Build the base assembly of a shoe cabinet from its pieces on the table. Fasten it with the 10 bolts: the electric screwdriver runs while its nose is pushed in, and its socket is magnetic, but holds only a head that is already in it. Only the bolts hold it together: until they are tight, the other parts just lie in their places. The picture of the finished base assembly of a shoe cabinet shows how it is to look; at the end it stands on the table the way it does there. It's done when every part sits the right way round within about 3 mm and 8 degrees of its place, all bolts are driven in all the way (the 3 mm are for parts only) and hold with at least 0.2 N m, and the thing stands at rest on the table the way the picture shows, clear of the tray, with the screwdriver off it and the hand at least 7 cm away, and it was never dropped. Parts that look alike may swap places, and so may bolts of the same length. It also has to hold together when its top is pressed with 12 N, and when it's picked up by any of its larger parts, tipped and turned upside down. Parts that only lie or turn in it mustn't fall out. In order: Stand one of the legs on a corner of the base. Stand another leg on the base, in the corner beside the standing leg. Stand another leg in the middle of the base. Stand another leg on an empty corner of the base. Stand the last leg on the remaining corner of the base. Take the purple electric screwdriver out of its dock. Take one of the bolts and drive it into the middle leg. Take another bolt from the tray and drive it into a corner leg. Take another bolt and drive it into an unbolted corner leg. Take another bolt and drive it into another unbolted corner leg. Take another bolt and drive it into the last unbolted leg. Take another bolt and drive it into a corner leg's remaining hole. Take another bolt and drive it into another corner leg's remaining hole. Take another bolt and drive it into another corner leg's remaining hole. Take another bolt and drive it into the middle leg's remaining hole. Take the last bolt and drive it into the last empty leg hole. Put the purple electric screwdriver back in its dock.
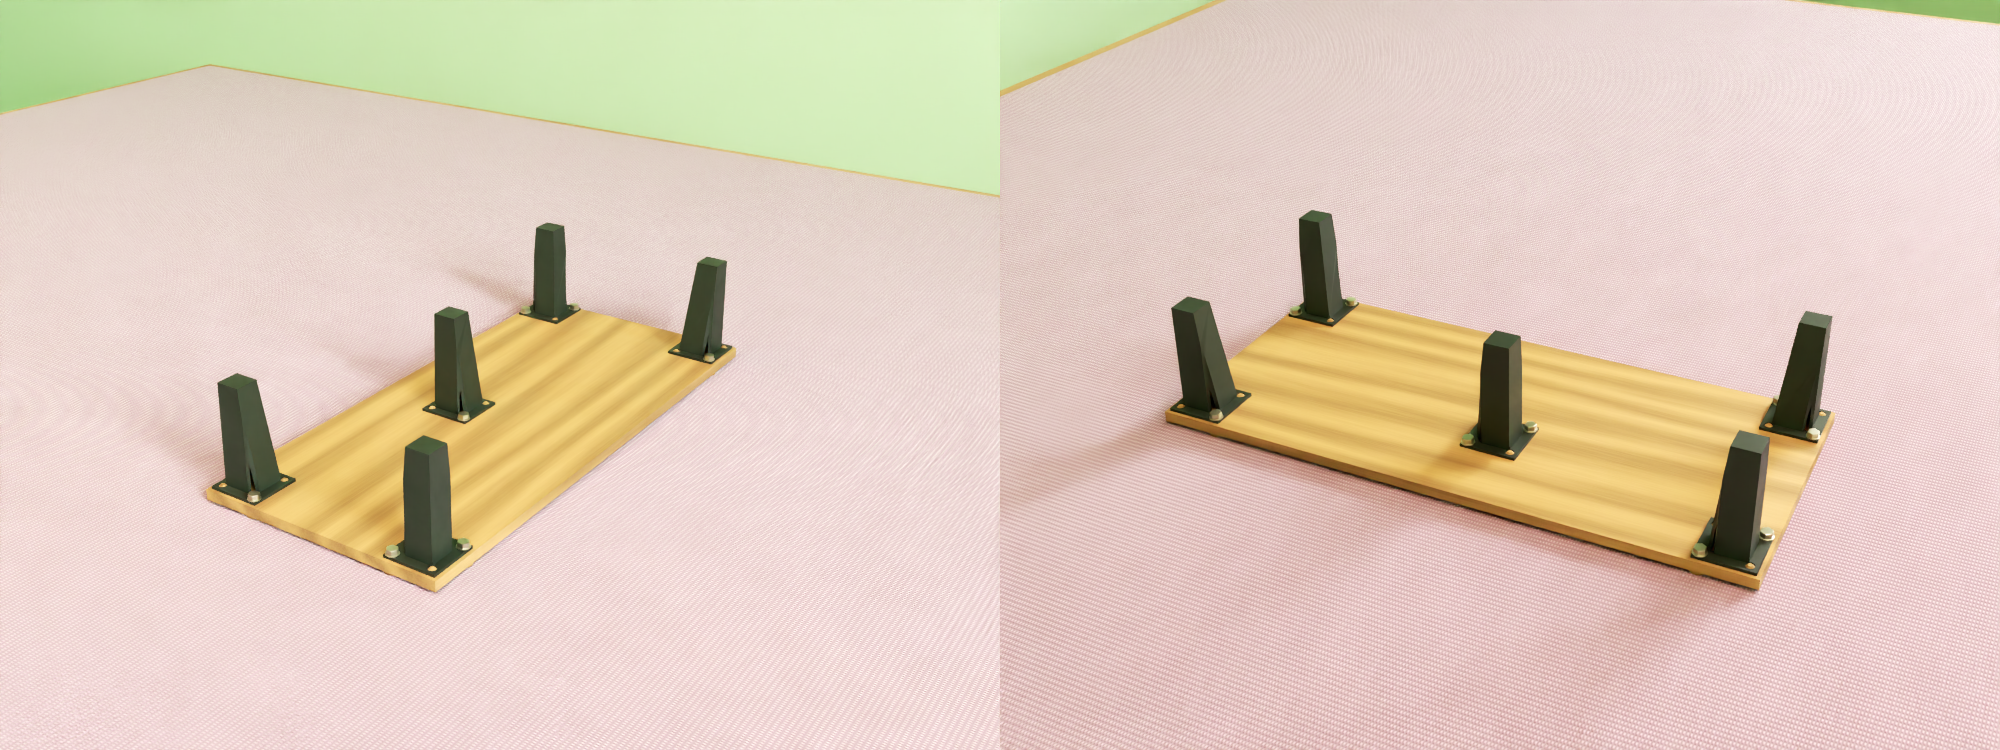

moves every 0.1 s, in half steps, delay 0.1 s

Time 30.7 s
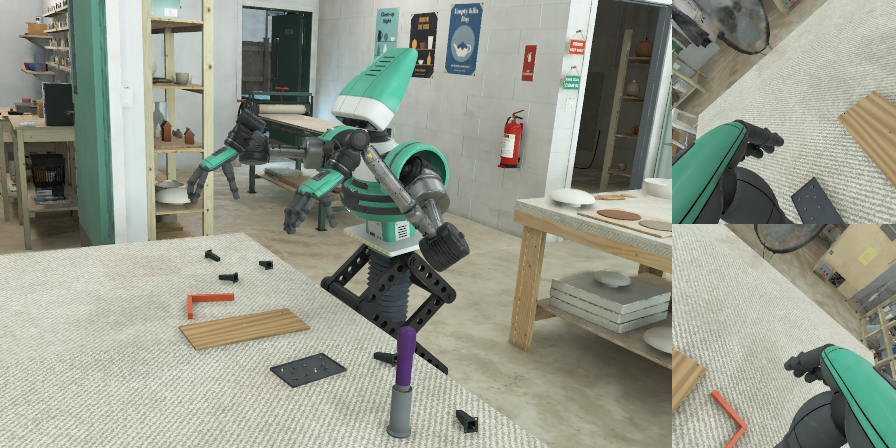C514 R425587657500600500413500451096t515488623i521606624m504606625r487607622l472604602e438567750 L491588599500600500587500550096t515512623i521394624m504394625r487393622l472396602e572599608

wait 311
Ri499500500m500495500r500499500
Ri497500500m500471496r500482501l500495503
Ri495500500m501447477r501452490l503467506
Ri495500500m502448460r502438461l507440489
Rm502470456r502457449l507443460
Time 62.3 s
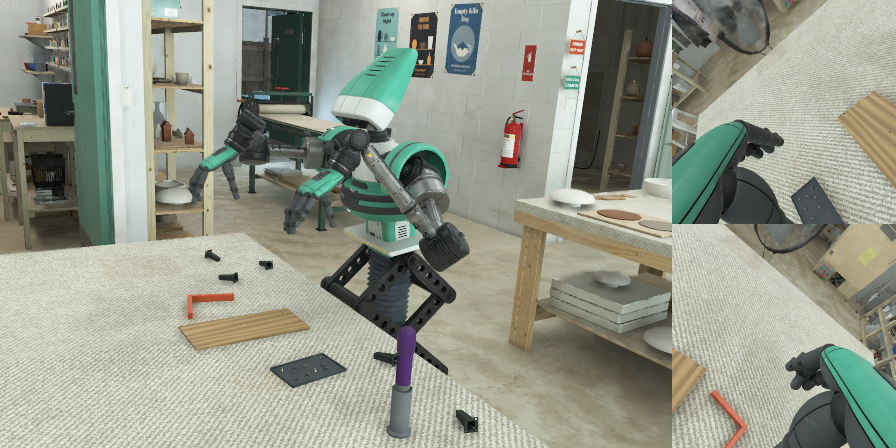C514 R425587657500600500413500451087t515488623i518605624m504574619r488584622l473594607e438567750 L491588599500600500587500550096t515512623i521394624m504394625r487393622l472396602e572599608

Rm501490472r501483462l502471455
Rm500499489r501498481l500496471
Rm500499497l500502489
Rr500500495l501500496
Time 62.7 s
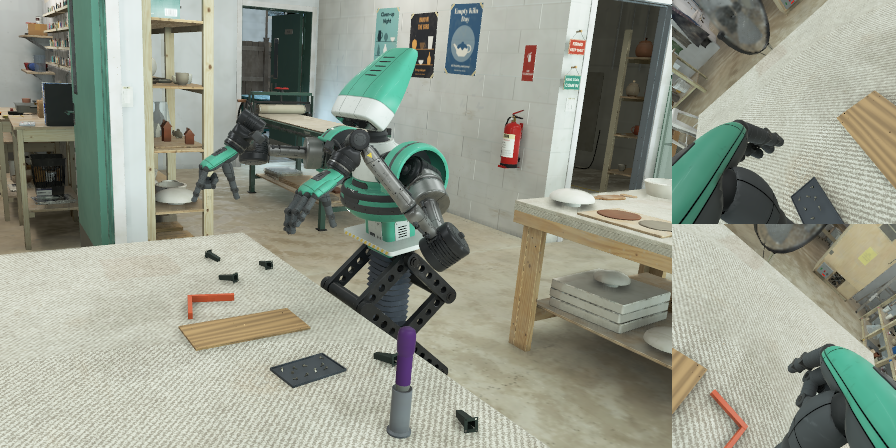C514 R425587657500600500413500451072t515488623i515605624m506544576r490540569l478539563e438567750 L491588599500600500587500550096t515512623i521394624m504394625r487393622l472396602e572599608

hold
hold
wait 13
R504502498498500496500
R512506496496498490500
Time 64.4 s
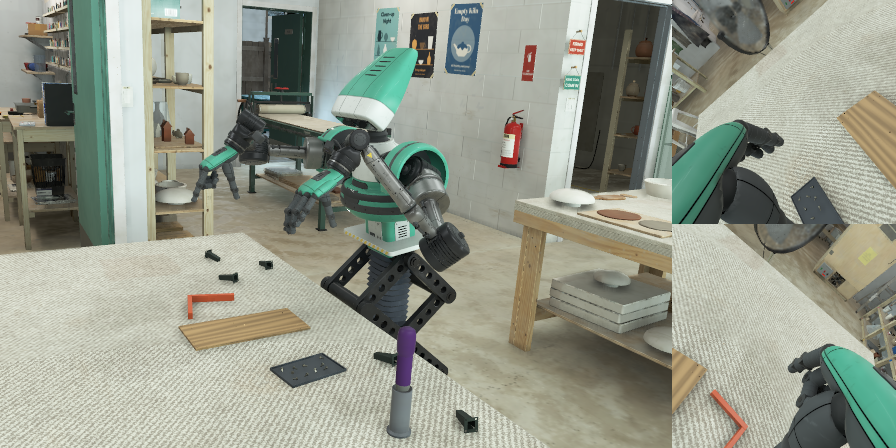C514 R425587657500600500413500451072t515488623i515605624m506544575r490540566l479539560e438567750 L491588599500600500587500550096t515512623i521394624m504394625r487393622l472396602e572599608

R522512491491498482500e498508506
R530516489487498476500
R538518487485498468500e496516510
R548518484483500459500
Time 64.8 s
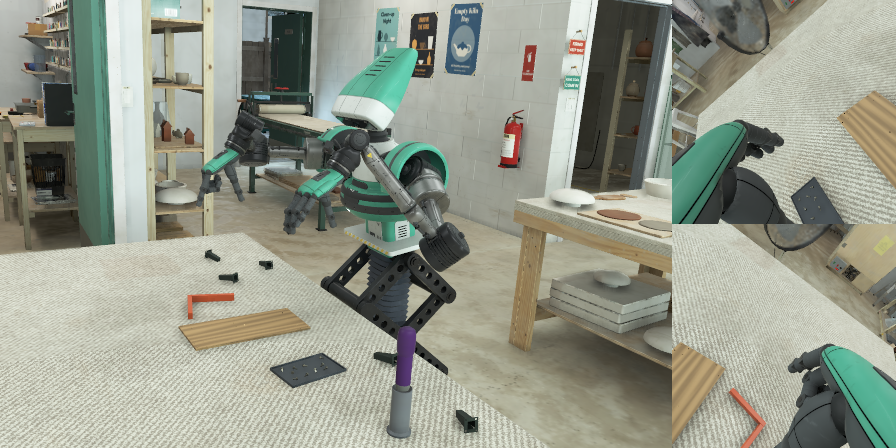C514 R429589655511599494414507450072t515488623i515605624m506544575r490540566l479539560e437569751 L491588599500600500587500550096t515512623i521394624m504394625r487393622l472396602e572599608

R557514482480500451500e496524514
R565508482476502443500e497524518
R571496484474504437500e497528522
R576484485474506429500e499534522
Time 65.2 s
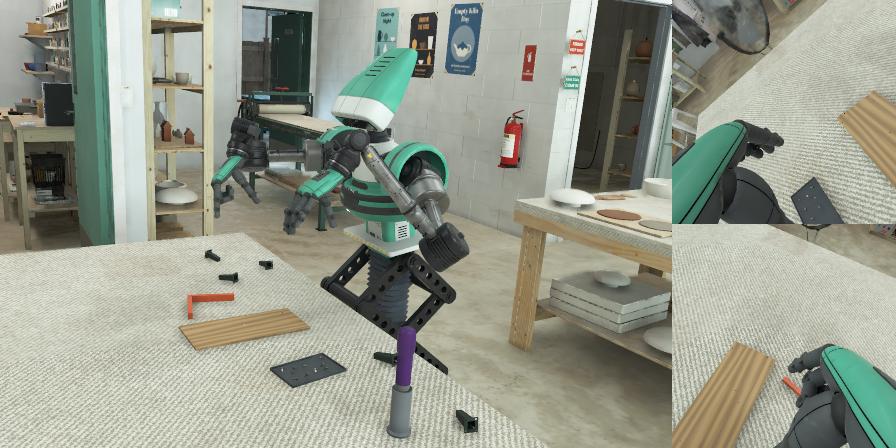C514 R444592650548585478421531447072t515488623i515605624m506543575r490540566l479539560e436575755 L491588599500600500587500550096t515512623i521394624m504394625r487393622l472396602e572599608

R574470488475508419500e499538524
R566452492475512411500e499540526
R556438496479514403500e501544530
R540420503481516397500e503544532
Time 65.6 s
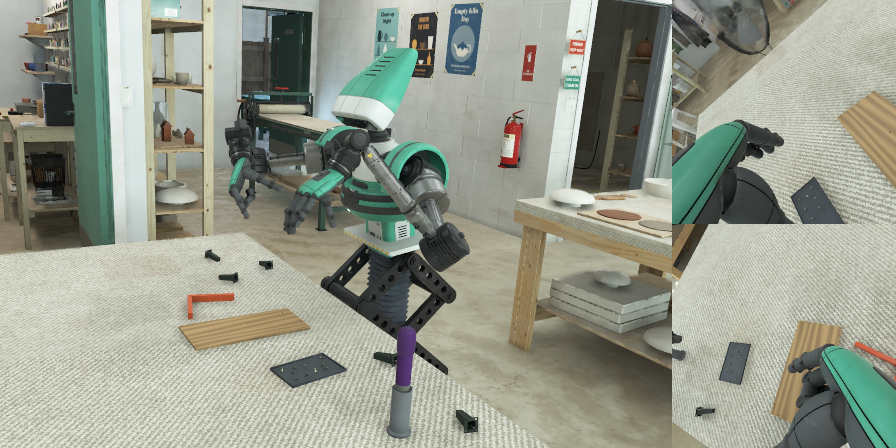C514 R460583647583540461445561443072t515488623i515605624m506543575r490540566l479539560e436583760 L491588599500600500587500550096t515512623i521394624m504394625r487393622l472396602e572600608

R520406509484518390500e507544534
R497402516488520384500e509546536
R471400519492518380500e509544538
R447406520496516374500e511544534
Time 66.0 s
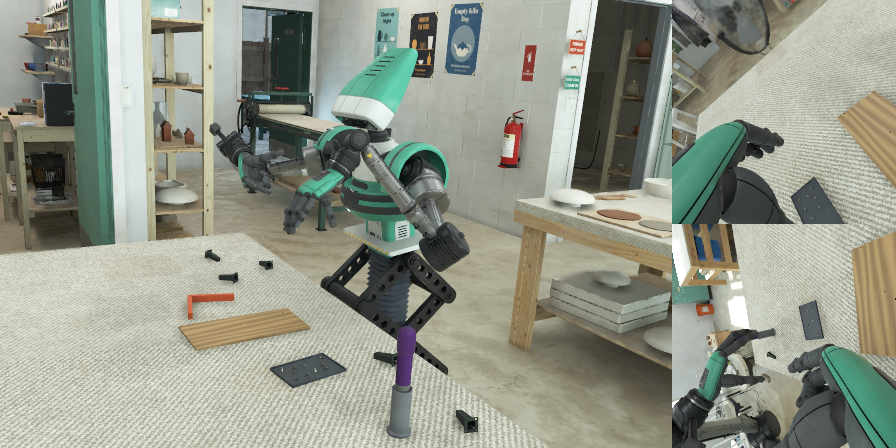C514 R464563648583476450487579441072t515488623i515605624m506543575r490540566l479539560e437589765 L491588599500600500587500550096t515512623i521394624m504394625r487393622l472396602e572599608

R423414517502514368500e513540530
R402428513507514356500e515538526
R384452510513510343500
R374488508515504335500e517540521
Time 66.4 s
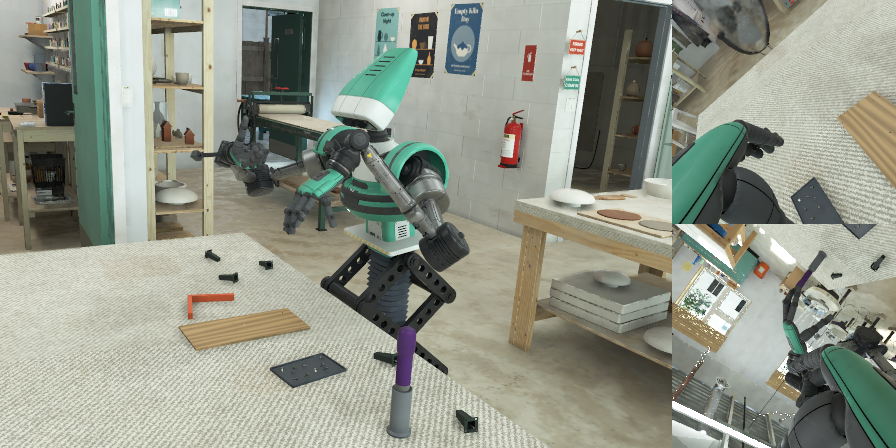C514 R444542651512420441558554439072t515488623i515605624m506543575r490540566l479539560e441599772 L491588599500600500587500550096t515512623i521394624m504394625r487393622l472396602e572599608

R374526510516500333500
R384566510517496335500
R406596509517492339500
R436622510517490343500
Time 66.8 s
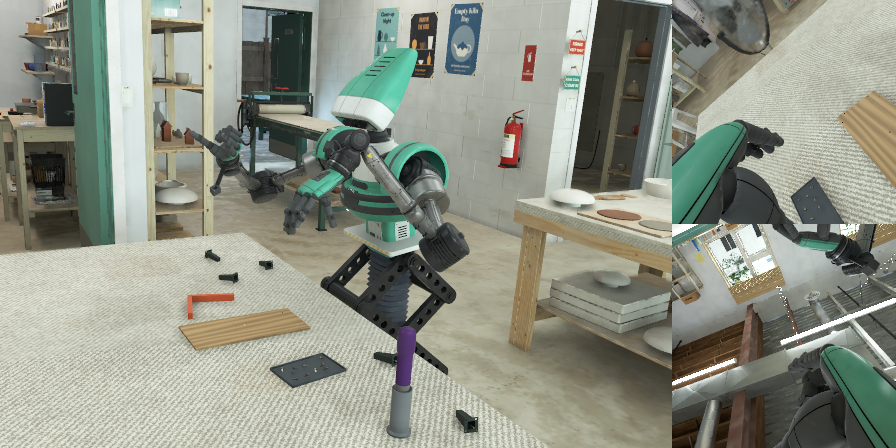C514 R416551653436463433576472442072t515488623i515605624m506543575r490540566l479539560e444605777 L491588599500600500587500550096t515512623i521394624m504394625r487393622l472396602e572600608

R466634511517492347500
R496638514519494353500
R523634517519494363500
R545624523522494373500
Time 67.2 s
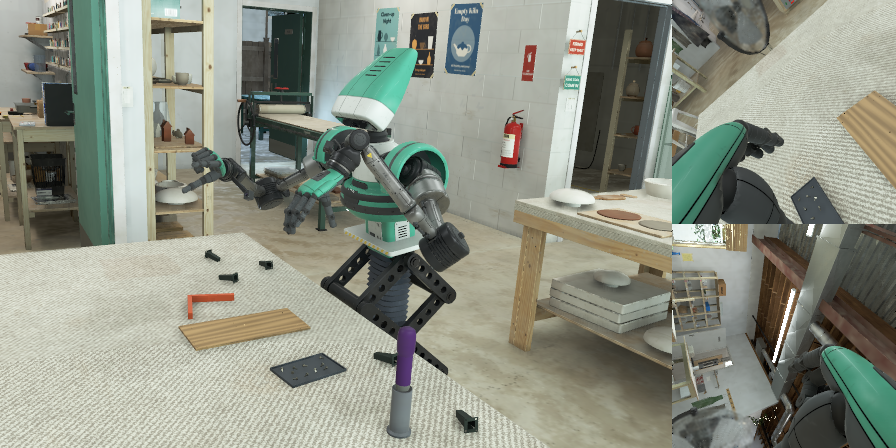C514 R410578655440536429527425439072t515488623i515605624m506543575r490540566l479539560e447610780 L491588599500600500587500550096t515512623i521394624m504394625r487393622l472396602e572600608

R563610526524496383500
R573594530524496393500
R577578533525496405500
R577562533527496415500e514512512
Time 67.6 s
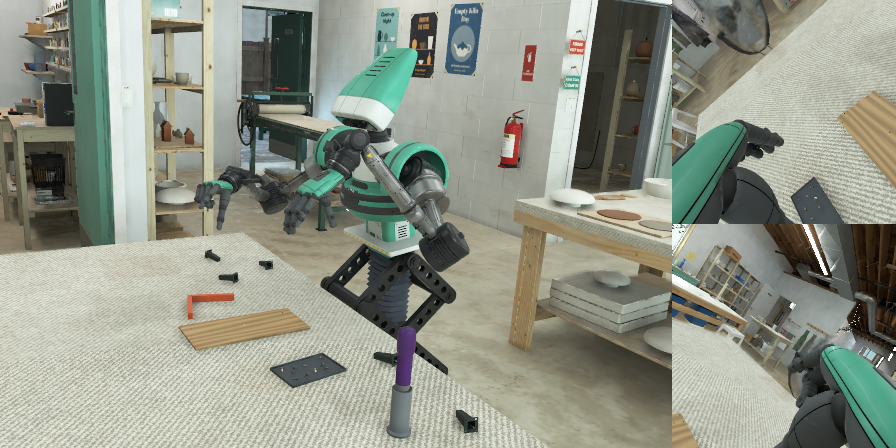C514 R423603660494577437467439428072t515488623i515605624m506543575r490540566l479539560e451614784 L491588599500600500587500550096t515512623i521394624m504394625r487393622l472396602e572600608

R573548534526496427500
R567536532524496439500
R557528530522496449500
R547516524519496459500
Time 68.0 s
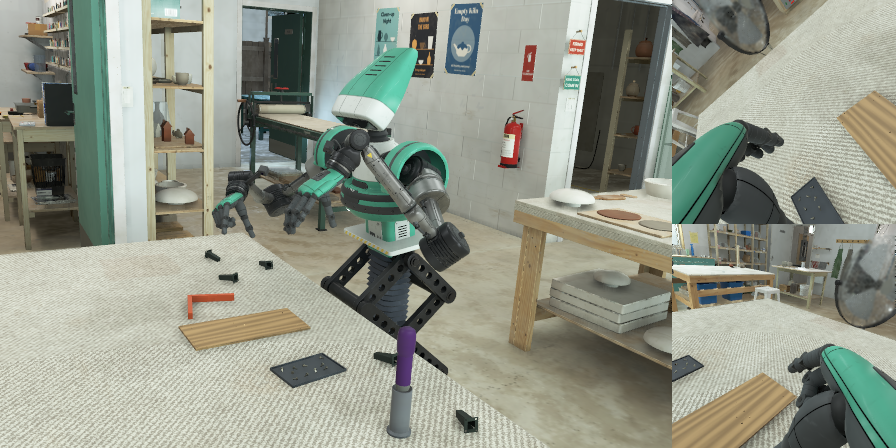C514 R442615668543577452444481419072t515488623i515605624m506543575r490540566l479539560e454616788 L491588599500600500587500550096t515512623i521394624m504394625r487393622l472396602e572599608

R535510519513496470500e504506502
R522506513509498482500
R512504508506498490500
hold
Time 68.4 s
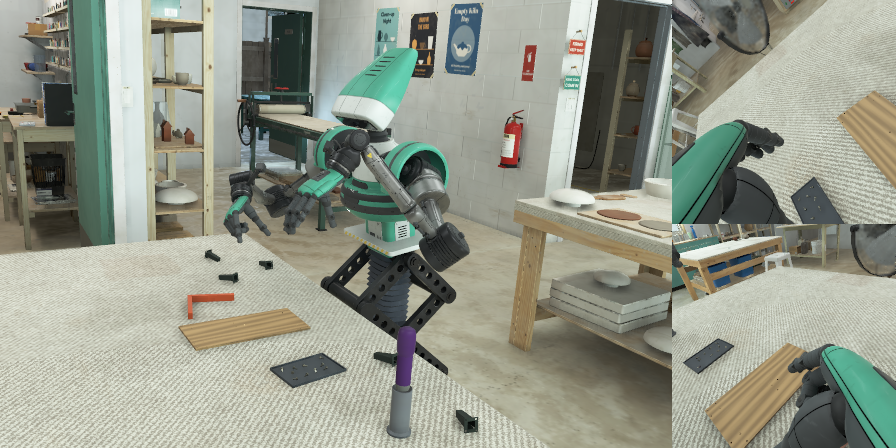C514 R450617672558571460443500418072t515488623i515605624m506543575r490540566l479539560e455617788 L491588599500600500587500550096t515512623i521394624m504394625r487393622l472396602e572599608

hold
hold
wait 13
R502502502t500503501i500498501
R510510506
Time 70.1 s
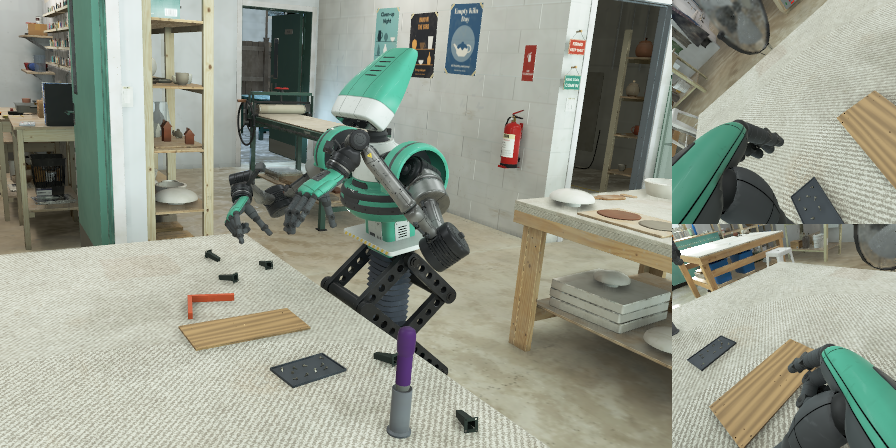C514 R450617672559570460444500417071t515488623i515605624m506543575r490540566l479539560e455617788 L491588599500600500587500550096t515512623i521394624m504394625r487393622l472396602e572599608

R522524511t500503501i500491502
R535542523t500505501i500496501
R543556531t500508500i500494500
R549560534t500512500i500492500
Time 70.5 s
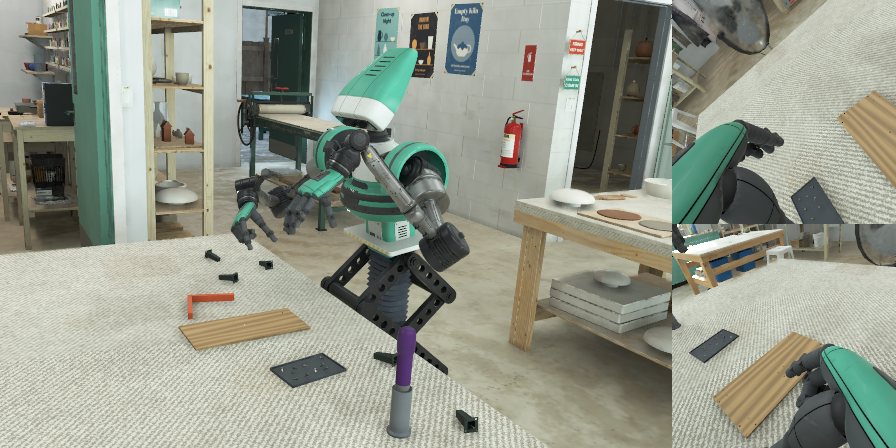C514 R455624676559570460444500417062t515493625i515599625m506543575r490540566l479539560e457619792 L491588599500600500587500550096t515512623i521394624m504394625r487393622l472396602e572599608

R551560536t500511500i500488500
R549562538t500511500i500488500
R549562536t500512500i500489500
R551560534500500500500t500511500i500488500
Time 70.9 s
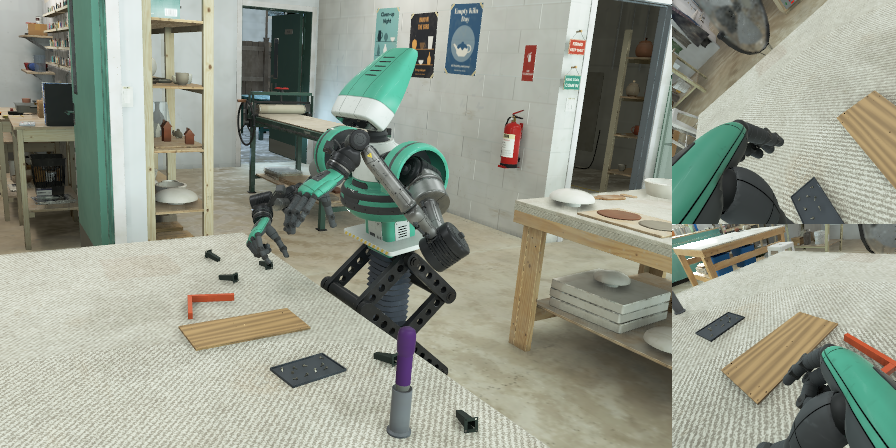C514 R465637683559571460444500417041t515508625i515585625m506543575r490540566l479539560e466620803 L491588599500600500587500550096t515512623i521394624m504394625r487393622l472396602e572599608

R549552528t500510500i500488500
R537540521t500509500i500495500
R522526513t500499500i500498500
R510512506t500507499i501489498m500500498r500501499l500500499
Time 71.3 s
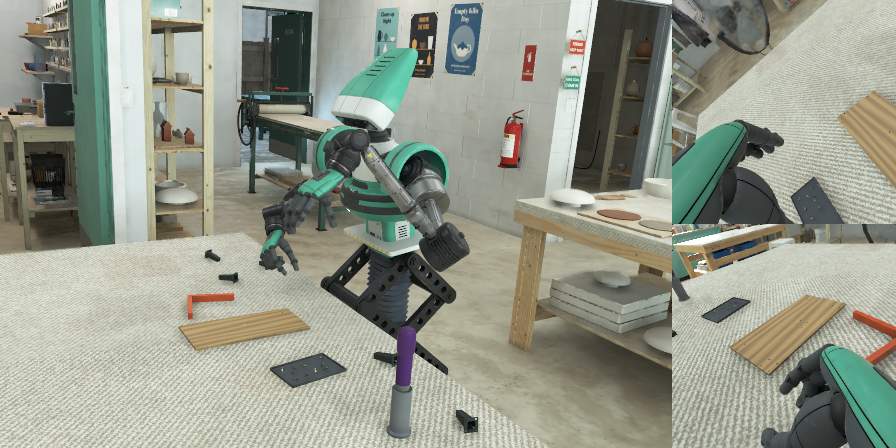C514 R474646688559570460444500417023t515520625i515574626m506543575r490540566l479539560e473620812 L492588599500600500587500550096t515512623i521394624m504394625r487393622l472396602e572599608

Rt501519495i502477494m500500497r500500497l501500497
Rt502530491i504470489m500500497
Rt500496501i499509502m500500502r500500501l500500501
Rm500500502l500500502
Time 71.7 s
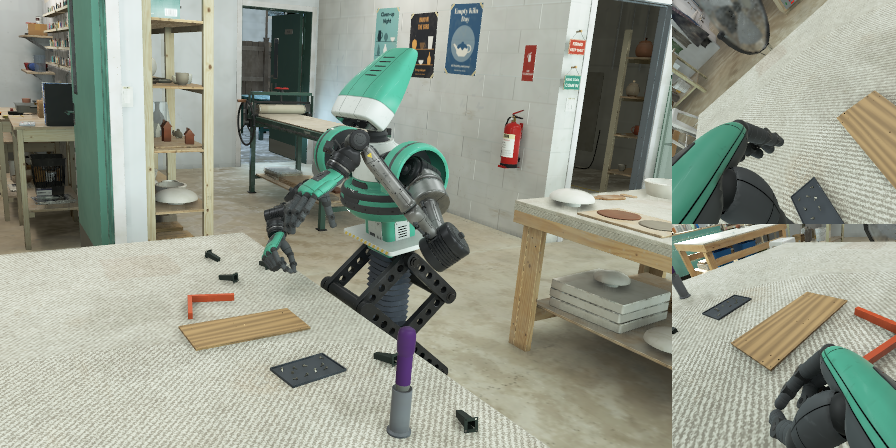C514 R475647689559571460444500417000t516539620i518550619m506543572r490540563l479539557e474620812 L491588599500600500587500550096t515512623i521394624m504394625r487393622l472396602e572599608

Rm500500502
Rt499494501r500500501
hold
B500504500
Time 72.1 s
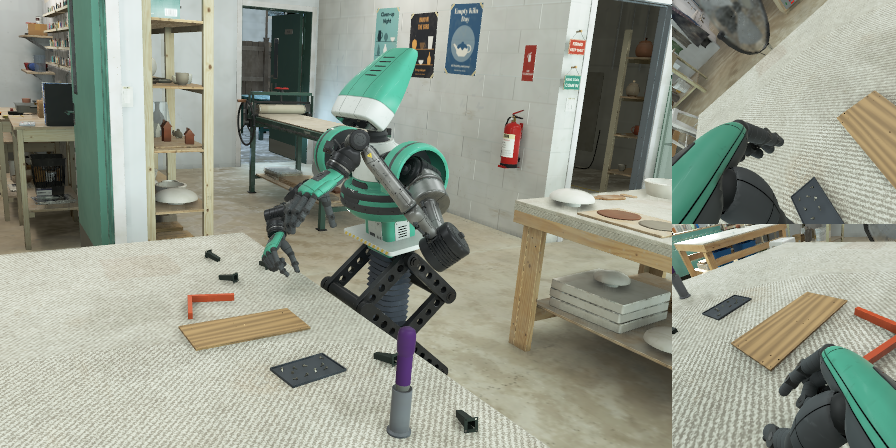C514 R475647689559571460444500417020t515522624i515571625m506543574r490540566l479539560e474620812 L491588599500600500587500550096t515512623i521394624m504394625r487393622l472396602e572599608

B500511500
B500519500
R504500494500500502500 B500527500
B501535500
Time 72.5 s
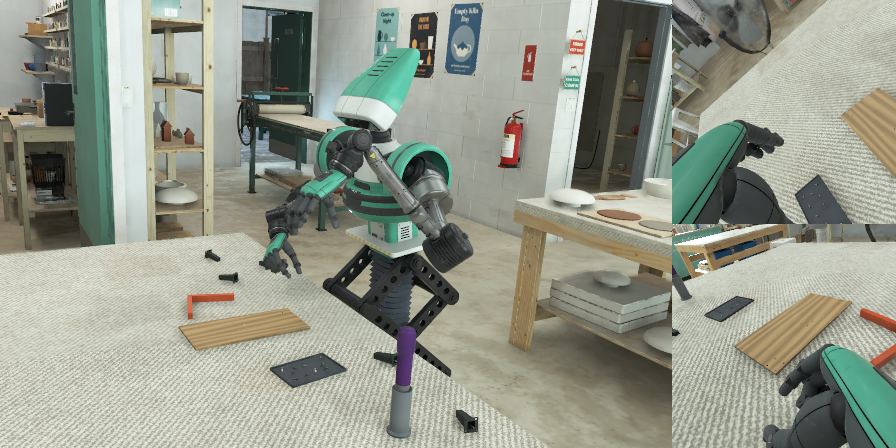C514 R477647684559570460444500417020t515522624i515571625m506543574r490540566l479539560e476620809 L494588595501600500587500550096t515512623i521394624m504394625r487393622l472396602e574599604

B501541500
B500547500
B500552500
R502498500 B501556500
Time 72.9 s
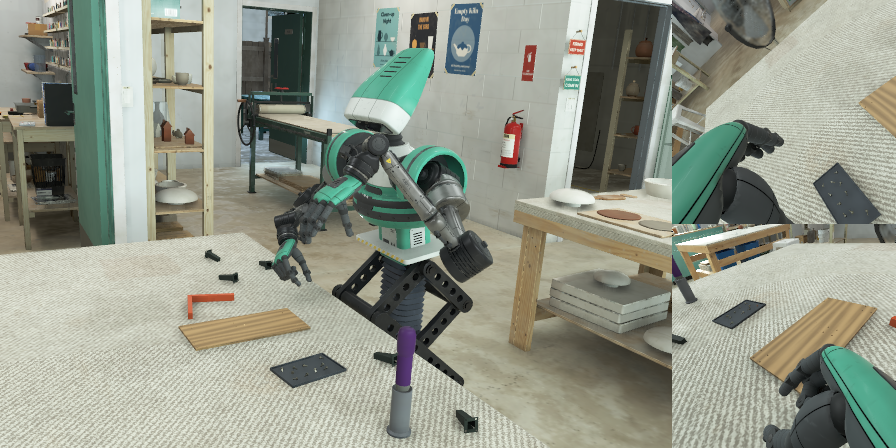C514 R488648666558571460444499417020t515522624i515571625m506543574r490540566l479539560e486620789 L504588577501600500587500550096t515512623i521394624m504394625r487393622l472396602e585599585

B501559500
L500500498 B500562500
B500563500
B501562501
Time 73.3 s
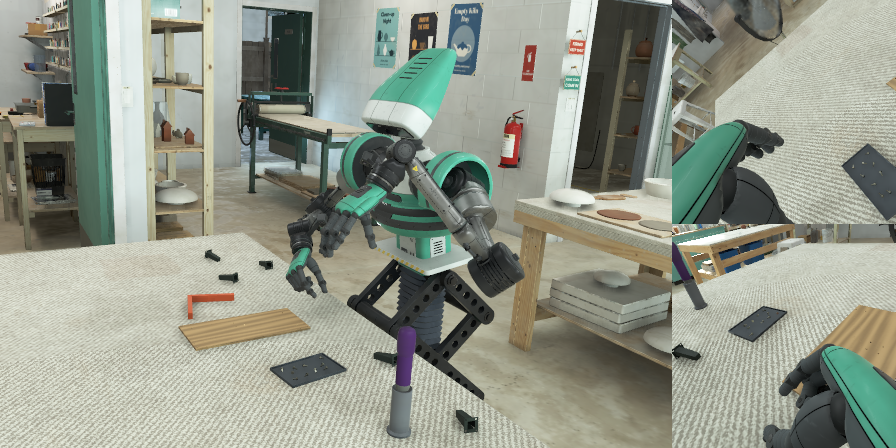C514 R500647644558571460444500417020t515522624i515571625m506543574r490540566l479539560e499620767 L516588554500600500587500550096t515512623i521394624m504394625r487393622l472396602e597599563

B501561501
B501558500
B500555499
B500550500
